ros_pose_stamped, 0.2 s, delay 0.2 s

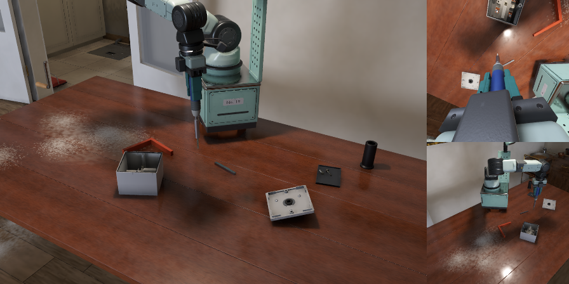R 184 355 317, -4 2 -100, 15 -99 -3, 29. Camera 419 1519 820, -21 -85 -49, -97 24 1
pose: {position: {x: 0.1843, y: 0.3555, z: 0.3165}, orientation: {x: -0.997, y: -0.077, z: 0.021, w: 0.012}}
gripper: {position: 0.0295}

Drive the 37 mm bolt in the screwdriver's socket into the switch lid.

pose: {position: {x: 0.2819, y: 0.3530, z: 0.2995}, orientation: {x: -0.999, y: 0.038, z: 0.010, w: 0.007}}
gripper: {position: 0.0004}
